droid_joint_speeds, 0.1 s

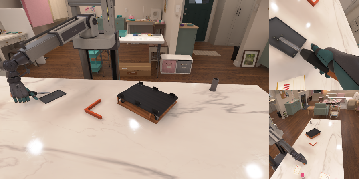R joints 21 76 223 15 -69 -77, 709 -217 31, -17 -33 -93, 60 71 -36, 0, tips 65 96 79, 21 41 86, 5 33 78, -11 31 73, -28 39 72. Torso joints 685. Base. Camera 1411 545 573, -85 -8 -52, -9 100 -1

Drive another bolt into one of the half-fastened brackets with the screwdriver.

[0.17, -0.03, -0.072, -0.08, 0.16, 0.58, 1.00, 0.000, 0.000, 0.000, 0.000, 0.000, 0.000, 0.000, 0.000, 0.000, 0.000, 0.000, 0.000, 0.000, 0.000, 0.000, 0.000, 0.000, 0.000, 0.00]
